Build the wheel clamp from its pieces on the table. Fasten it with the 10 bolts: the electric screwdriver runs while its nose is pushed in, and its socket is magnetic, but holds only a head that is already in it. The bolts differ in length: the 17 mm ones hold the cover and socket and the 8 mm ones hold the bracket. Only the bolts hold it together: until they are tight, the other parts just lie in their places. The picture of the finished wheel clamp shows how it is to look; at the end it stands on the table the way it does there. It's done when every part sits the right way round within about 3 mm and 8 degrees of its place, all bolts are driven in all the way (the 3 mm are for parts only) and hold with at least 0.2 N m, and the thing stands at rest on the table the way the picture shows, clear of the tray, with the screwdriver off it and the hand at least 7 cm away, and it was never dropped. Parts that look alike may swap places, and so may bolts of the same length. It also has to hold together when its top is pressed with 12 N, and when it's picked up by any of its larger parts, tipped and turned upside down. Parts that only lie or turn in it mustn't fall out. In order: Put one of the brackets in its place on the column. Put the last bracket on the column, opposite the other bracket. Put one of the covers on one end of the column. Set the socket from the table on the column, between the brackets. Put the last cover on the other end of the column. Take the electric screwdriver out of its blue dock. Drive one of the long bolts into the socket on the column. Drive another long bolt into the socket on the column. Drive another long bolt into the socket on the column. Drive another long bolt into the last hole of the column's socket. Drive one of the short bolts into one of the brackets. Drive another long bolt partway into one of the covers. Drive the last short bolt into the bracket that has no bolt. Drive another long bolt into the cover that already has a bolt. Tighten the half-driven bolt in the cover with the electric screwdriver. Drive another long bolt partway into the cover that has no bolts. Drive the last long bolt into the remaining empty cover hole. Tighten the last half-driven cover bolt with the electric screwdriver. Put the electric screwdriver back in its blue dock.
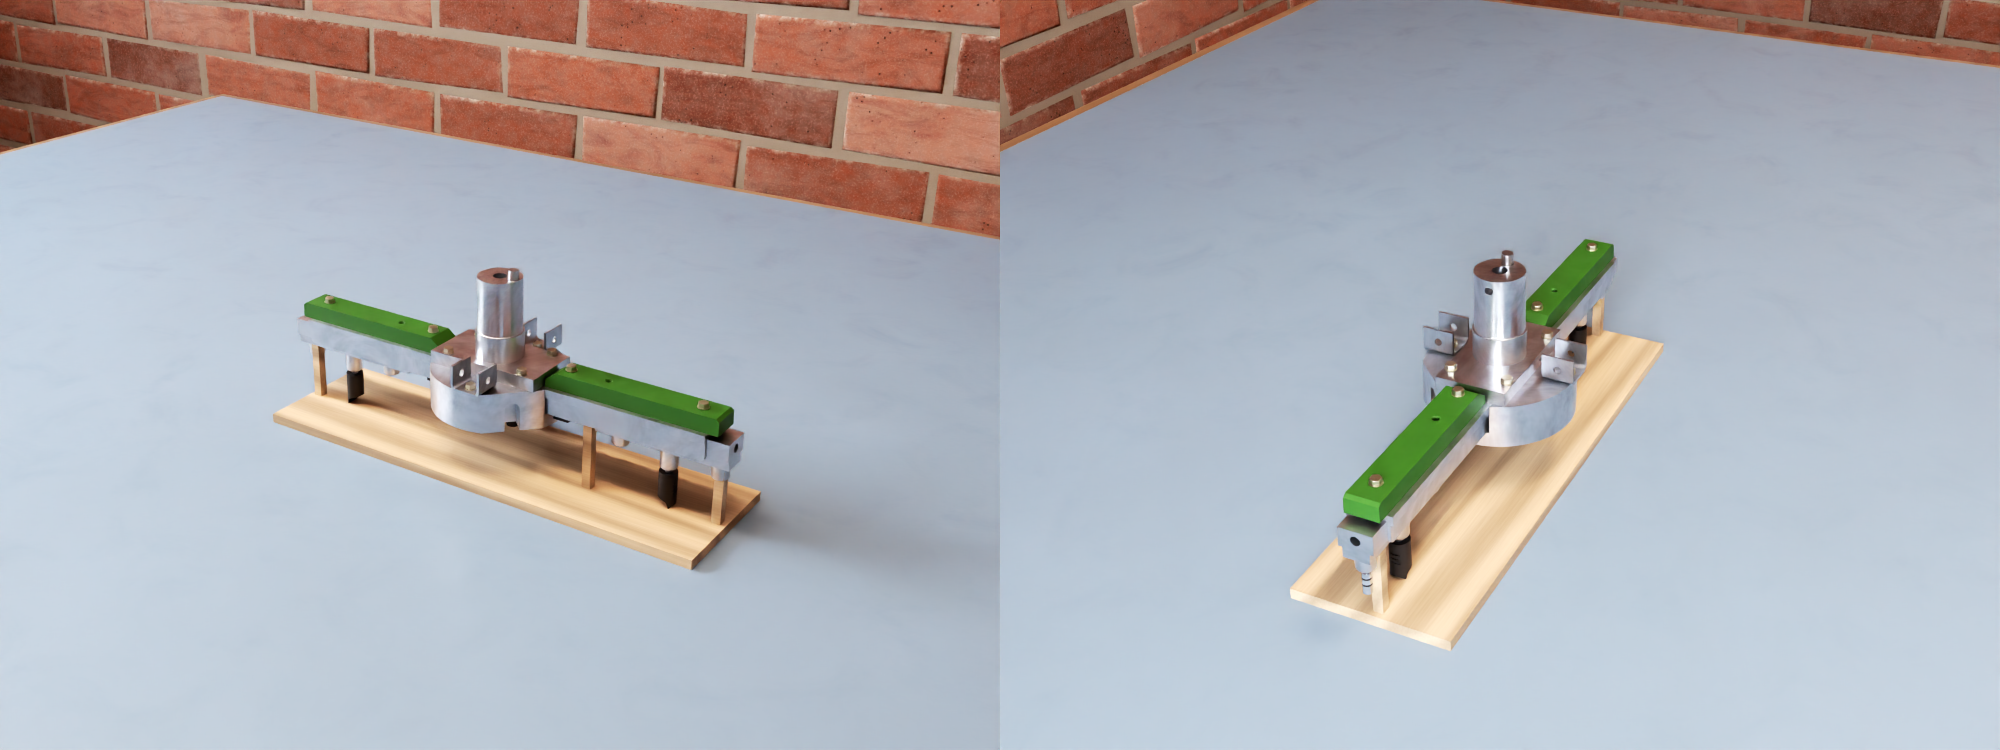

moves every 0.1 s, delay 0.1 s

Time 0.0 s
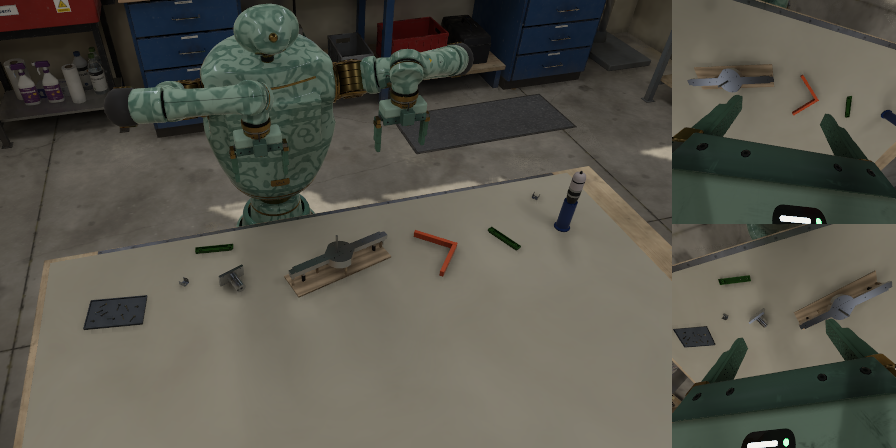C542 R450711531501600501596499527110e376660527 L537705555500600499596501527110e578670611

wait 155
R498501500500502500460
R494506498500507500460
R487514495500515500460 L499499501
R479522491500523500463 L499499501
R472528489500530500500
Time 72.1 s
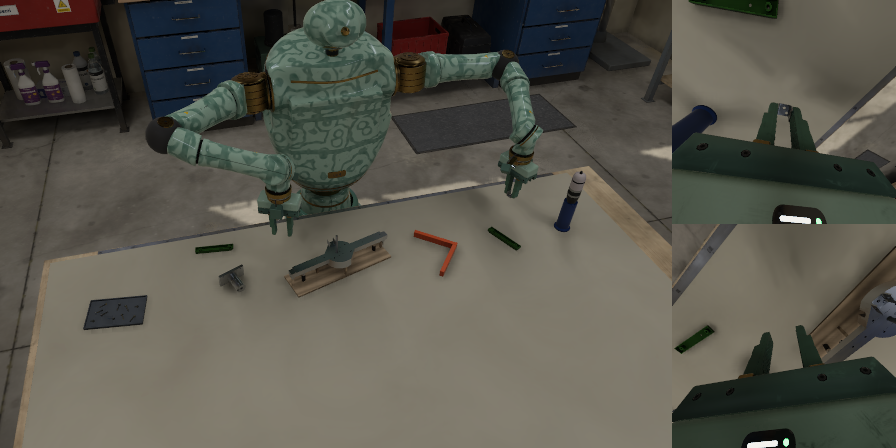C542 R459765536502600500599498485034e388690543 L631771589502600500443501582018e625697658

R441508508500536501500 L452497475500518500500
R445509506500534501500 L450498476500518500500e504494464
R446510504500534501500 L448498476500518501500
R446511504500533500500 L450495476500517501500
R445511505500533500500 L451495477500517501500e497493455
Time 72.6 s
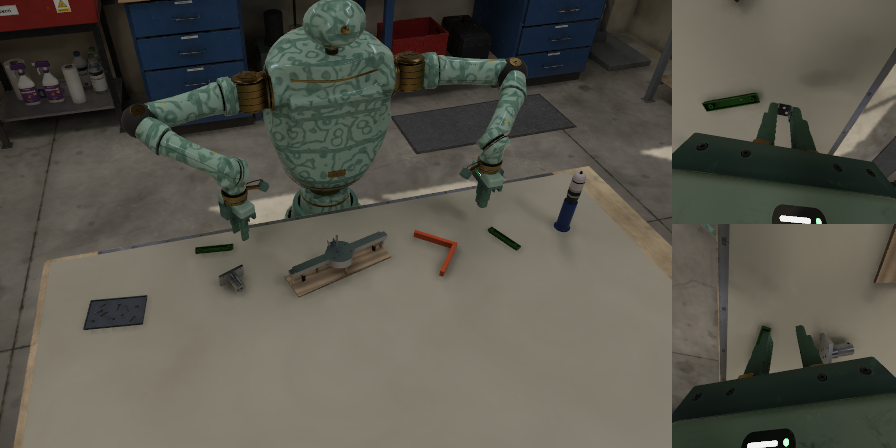C542 R428769538501600499570498428034e365695569 L605770575502600500472501596018e627695641

R443509504500533501500 L453495476499517500500
R447508504500531501500 L455496476499516500500
R460506503500523501500e493507534 L452496474500517501500
R476503501500514501500 L451497472500518501500
R489501499500506500500 L451498470500518500500
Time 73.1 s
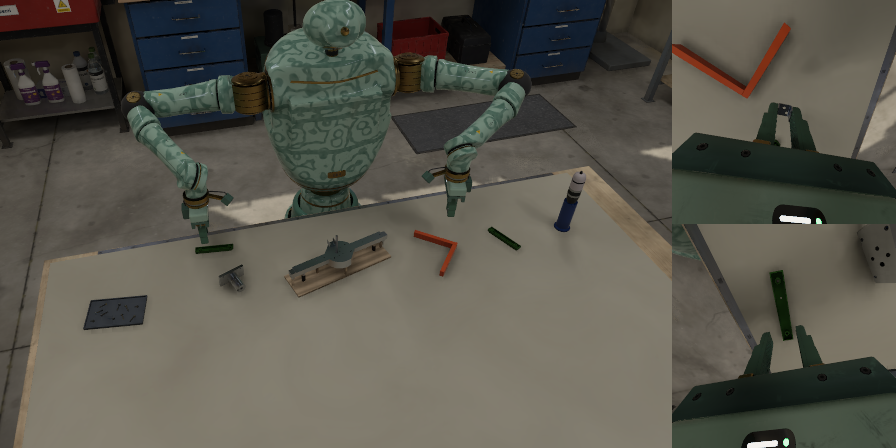C542 R400774541501600499520498402034e356700594 L577768561501600500506500600018e623692616

R497499500500502500500 L452497470500517500500
L452496472499517501500
L452495472499518501500
R500500500 L452497473499518501500
L451498473500517500500
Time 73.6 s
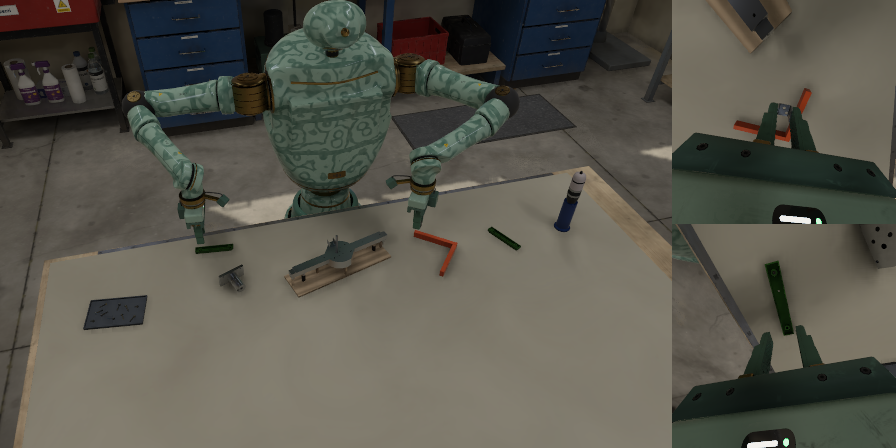C542 R398774541500600499516499401034e355700597 L551766545501600499538500592018e609692589

L454498474500516500500
L455497474499517501500
L456497474499517501500
L455497473499517500500
L453498473499517500500
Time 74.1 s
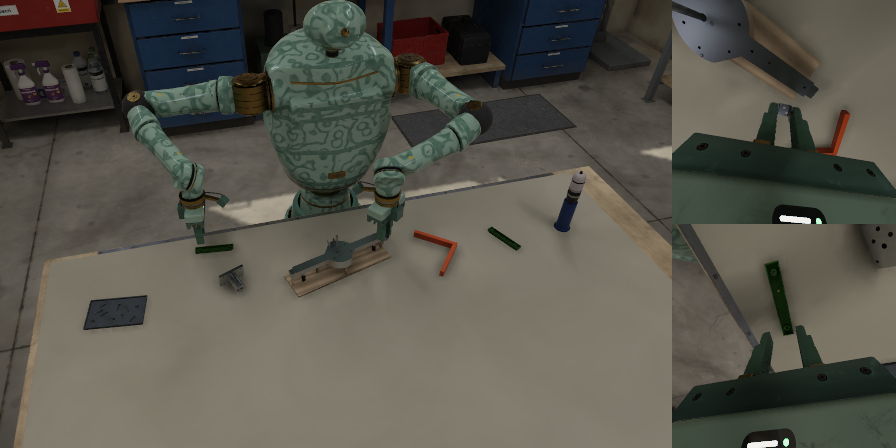C542 R398774540500600499516499401034e355700596 L527765532500600500564500576018e587693572

L453499474499517501500
L455499474499517501500
L460501477499515500500
L471506484499511500500
L482510490499507500500
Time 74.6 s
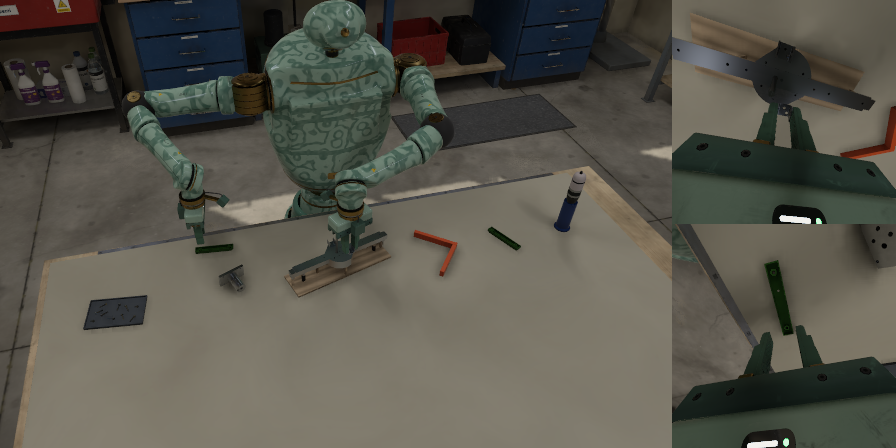C542 R398775540500600499516499401034e355700596 L503765519500600500584500555018e561698563

L494510495
L499507498
L502503500
hold
L501500500
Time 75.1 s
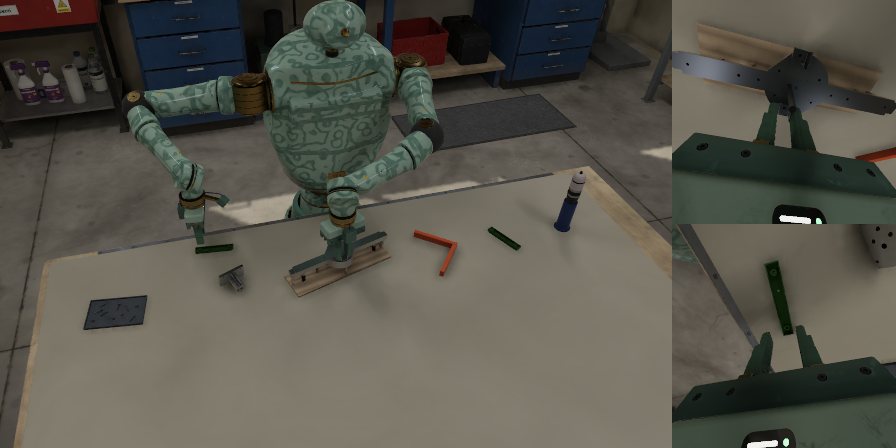C542 R398775540500600499516499401034e355700596 L500769517500600499586500551018e555702562

hold
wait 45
L501499501
L503499501500499501500
L504499501
L502500501
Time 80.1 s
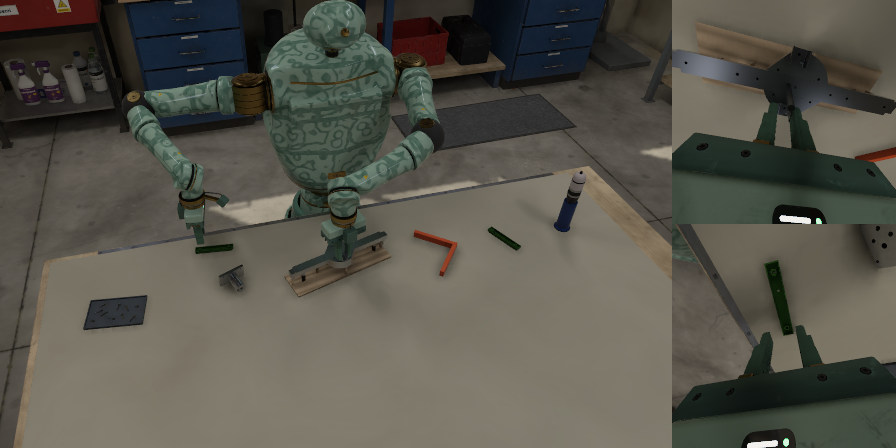C542 R398775540501600499516499401034e355700597 L501769517500600499586500552018e556702562

L500501501
hold
L500502501
L500502501
L500502501
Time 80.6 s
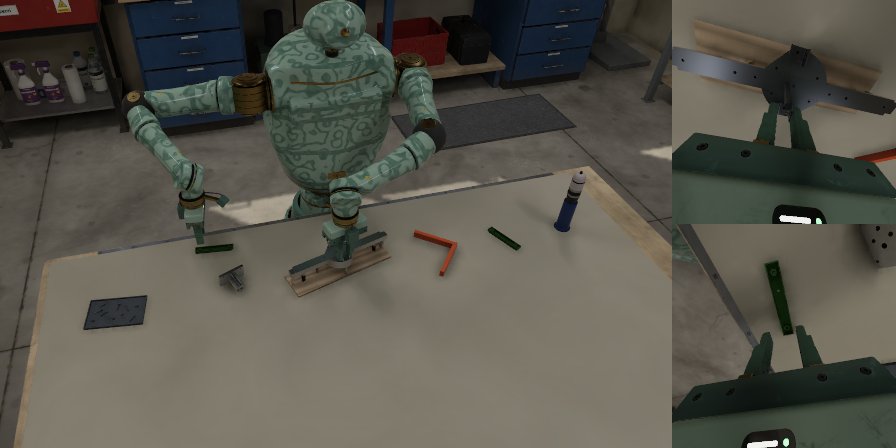C542 R398775540501600499516499401034e355700597 L501770518499600499585501552018e557702562

L500502501
L500499500
L500499501
hold
hold
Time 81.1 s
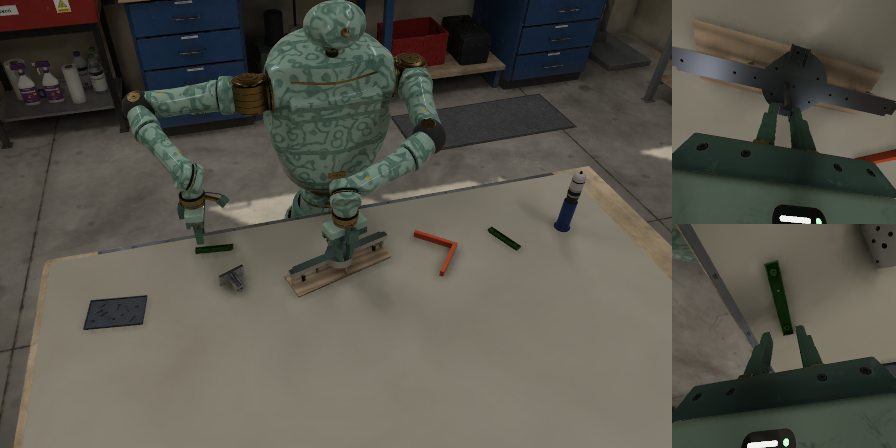C542 R398775540500600499516499401034e355700596 L501770518499600499585501552018e557702562

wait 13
L500500500
L500500499
hold
L500500500
L500501501
L500502501
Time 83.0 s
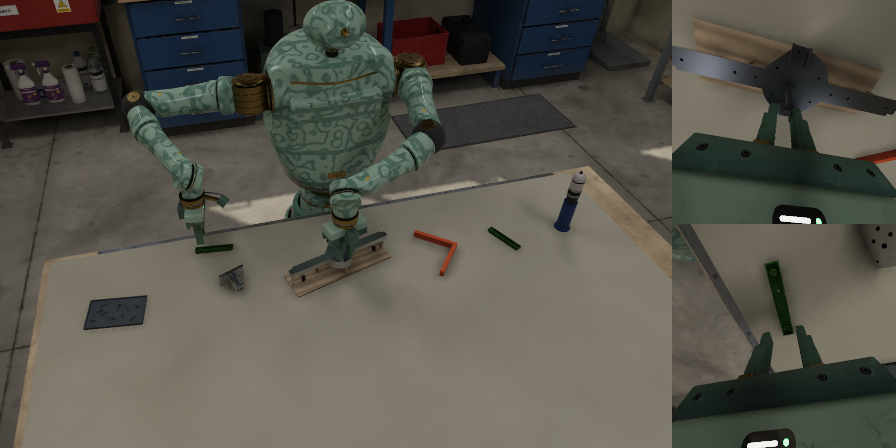C542 R398775540501600499516499401034e355700597 L501770517499600499585501552018e556702562

hold
L500500500
hold
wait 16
L500500501500500500514
L500500501500500500512
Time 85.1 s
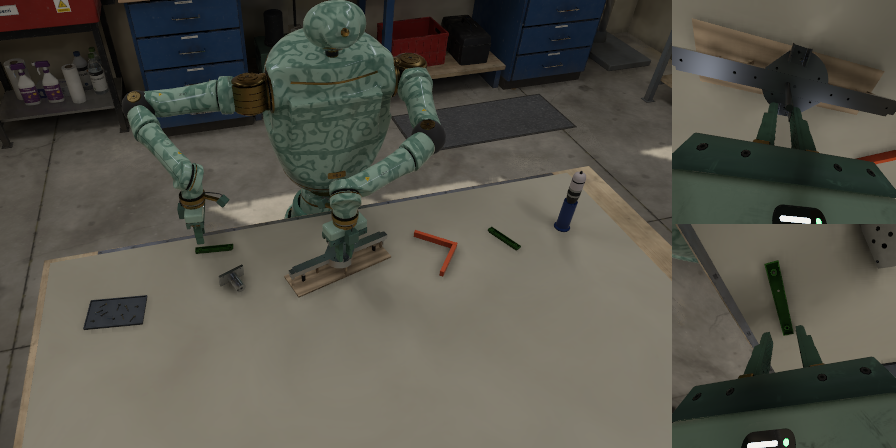C542 R398774540501600499516499401034e355700597 L501770517499600499585501552018e556702562

hold
hold
hold
L500495500
L500491501
L500483501
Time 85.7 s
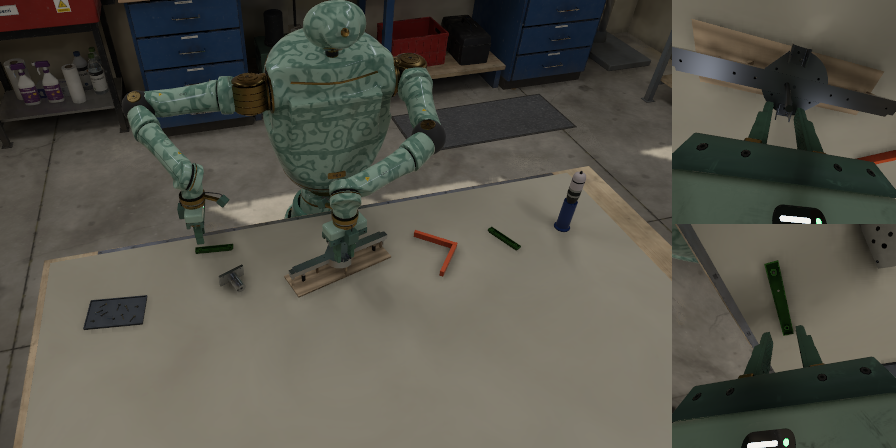C542 R398775540500600499516499401034e355700597 L501770517499600499585501552030e556702562

L501477500
L501478499
L500485500
L500491501
hold
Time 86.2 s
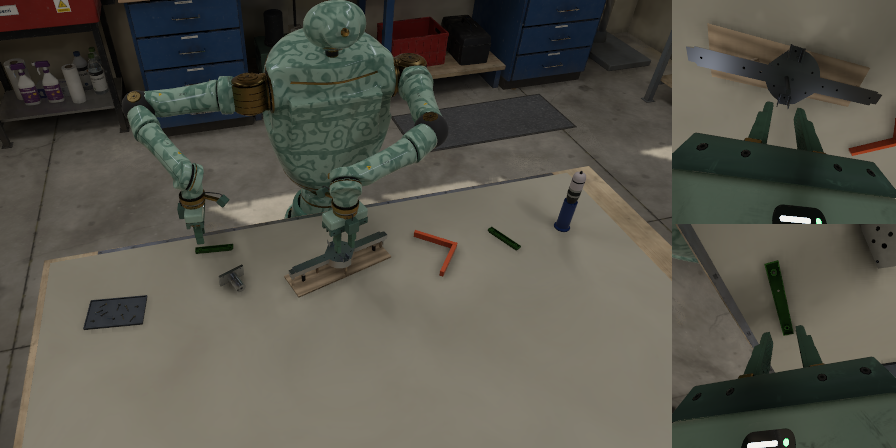C542 R398775540501600499516499401034e355700597 L501761517499600499585501552030e557697562

hold
L500500500
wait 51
R500501500
R501508500
R502516500
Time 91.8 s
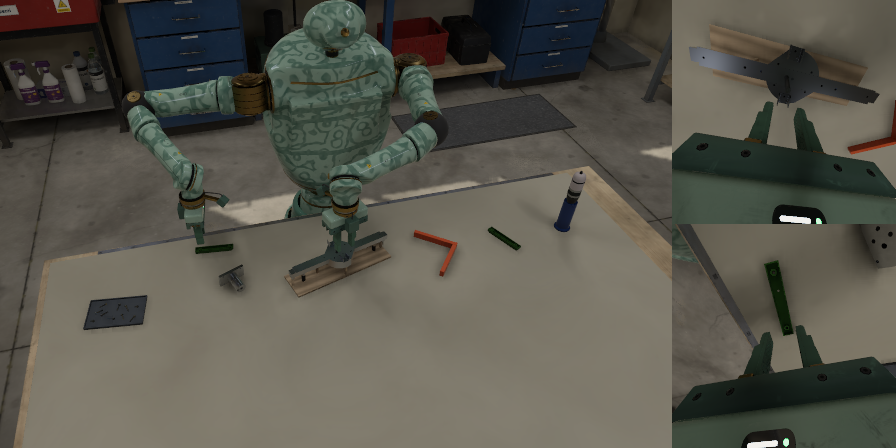C542 R398775540501600499516499401034e355700596 L501760517499600499585501552030e557696562

R502522500
R501523499
R500518500
R500511500
hold
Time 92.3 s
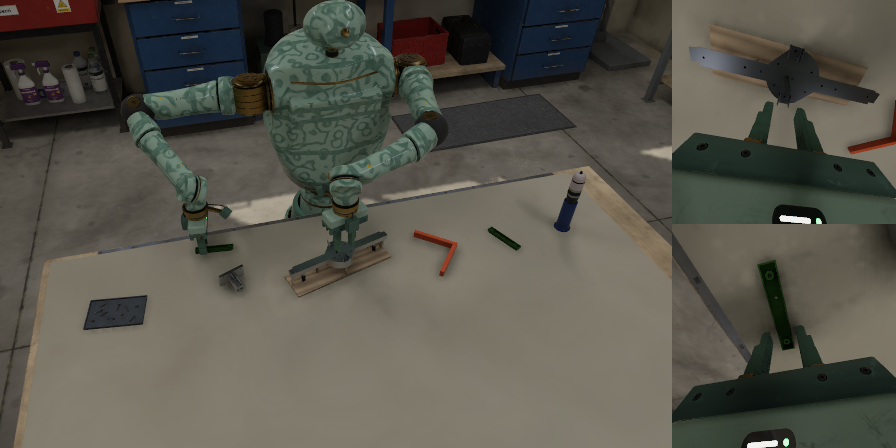C542 R399785540500600499516499401034e356700591 L501760517499600499585501552030e557696562

R500501501
hold
hold
hold
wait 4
R500499500500500500466
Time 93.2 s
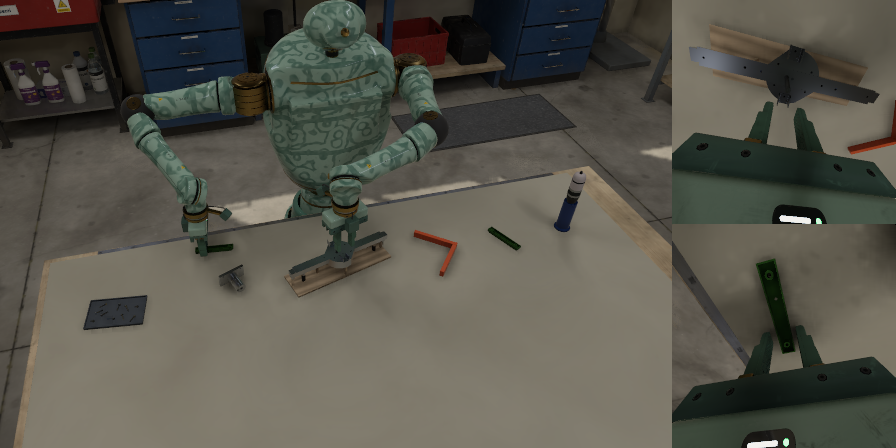C542 R399786540501600499516499401034e356700591 L501760517499600499585501552030e557696562

hold
hold
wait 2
R501495501
R501488501
R501478500
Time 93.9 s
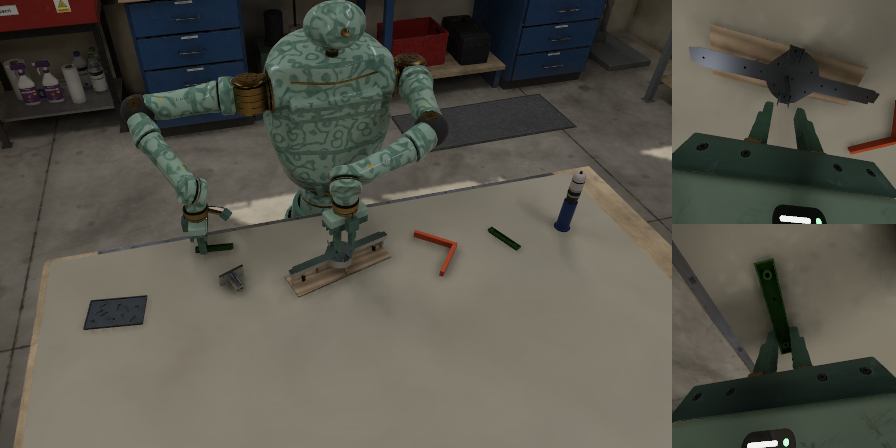C542 R399786540501600499516499401018e356700591 L501760517499600499585501552030e557696562

R501470499
R501472499
R501480500
R501490500
R501496500
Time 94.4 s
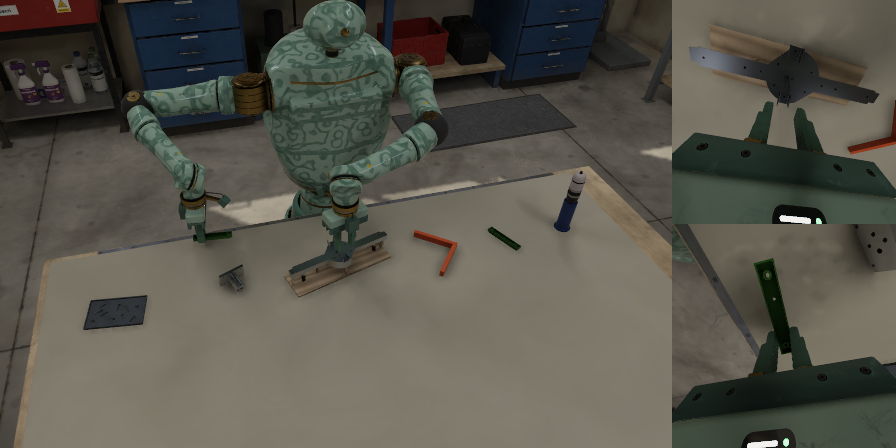C542 R399773540501600498516498401018e356699595 L501760517499600499585501552030e557696562

hold
hold
hold
hold
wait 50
R503499501501500498500 L502499501499498502503
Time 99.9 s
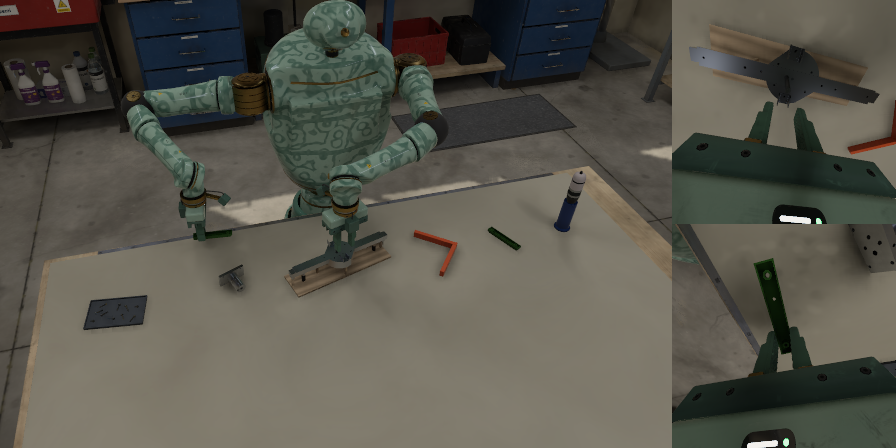C542 R399773540501600499516499401018e356699595 L501760517499600499585501552030e557696562

R513498502503499494500 L509498502497493506500
R525497503506497490500 L519497504494486511500
R540494505510494485500 L529497506491479517500
R550491506513493480500 L534496508490475523500
R556489506514492476500 L534493509492475526500
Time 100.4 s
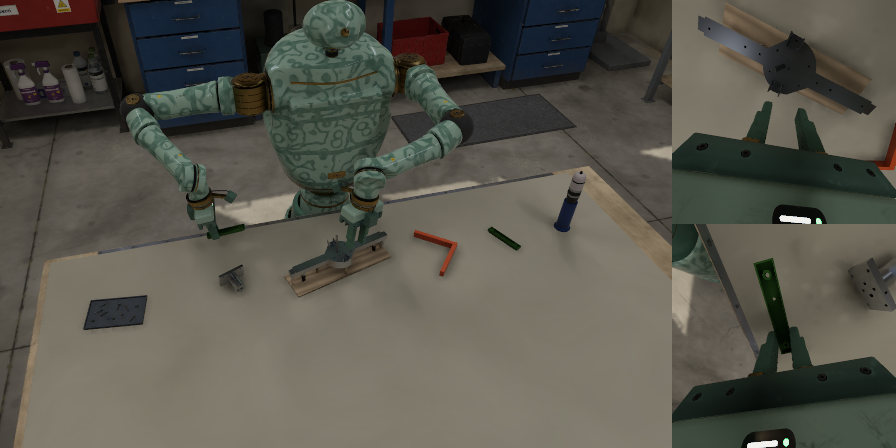C542 R412771541517598510522506403018e357699590 L510759519482597487569522569033e575697566

R558488506514492474500 L532491510494474528500
R556487503513493474500 L526488517496474530500
R556486501512494474500 L519486525497475533500
R558485501512494473500e520499462 L509486533499477535500
R559484501512494472500 L499487537501479536500
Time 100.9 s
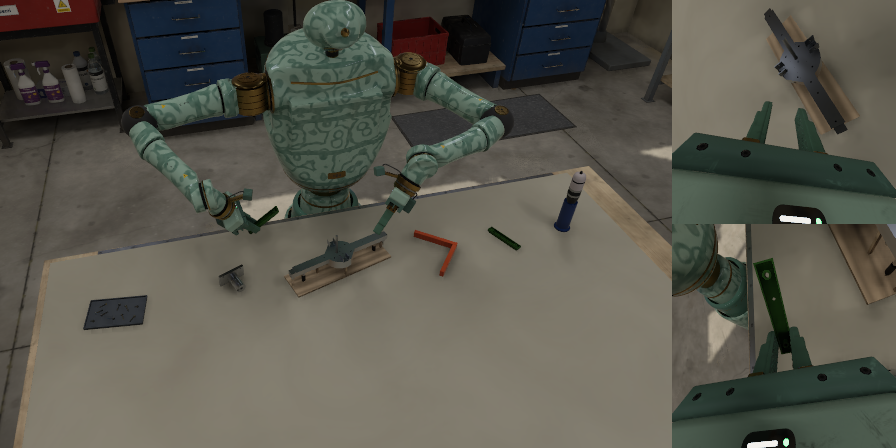C542 R438766542551579534539515409018e363698572 L523754526449578463517551585033e608707590

R560484500511495471500 L489488534503482536500
R557486501511496472500 L481491529504486534500
R547489501509498476500e524516474 L476494520504490530500e495549529
R537491501507499480500 L473496514504493526500e482562527
R533492500506499482500 L473496512504494525500e471567528
